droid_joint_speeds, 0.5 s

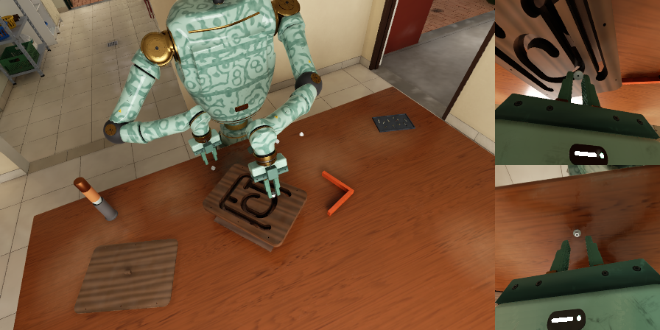R joints 38 52 -66 137 87 -118 108, 281 -197 60, 0 0 -100, -12 99 0, 30. L joints 70 -4 -71 65 71 -103 91, 576 -55 117, 34 -2 -94, 5 100 0, 17. Torso joints 317. Base. Camera 1044 -242 840, -64 16 -75, 36 92 -11

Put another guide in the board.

[-0.08, -0.03, 0.00, -0.09, -0.15, 0.10, -0.11, 0.73, -0.02, 0.00, -0.01, -0.02, -0.03, 0.04, -0.04, 0.88, 0.000, 0.000, 0.000, 0.000]
